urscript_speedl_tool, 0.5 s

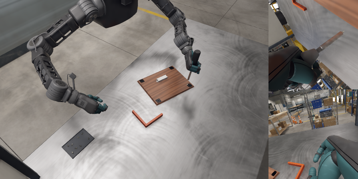R -145 734 533, 55 69 47, 66 -1 -76, 6, tips 18 32 107, 18 62 108, 6 44 74, -10 40 66. L 402 769 796, 87 24 -43, 49 -33 81, 0, tips 36 -63 103, 19 -35 73, 5 -34 72, -9 -30 68. Base. Camera 962, 0 76 65, 100 0 0

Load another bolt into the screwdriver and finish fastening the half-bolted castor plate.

speedl(in_tool([-0.215, -0.018, -0.032, -0.20, -0.43, 0.26]), a=5) # right
rq_move(238) # right
set_thumb([0.000, 0.000, 0.000]) # right
set_index([0.000, 0.000, 0.000]) # right
set_middle([0.000, 0.000, 0.000]) # right
set_ring([0.000, 0.000, 0.000]) # right
speedl(in_tool([0.048, 0.009, 0.050, 0.02, -0.02, 0.01]), a=5) # left
rq_move(255) # left
set_thumb([0.000, 0.000, 0.000]) # left
set_index([0.000, 0.000, 0.000]) # left
set_middle([0.000, 0.000, 0.000]) # left
set_ring([0.000, 0.000, 0.000]) # left
set_base([0.000, 0.000, 0.000])
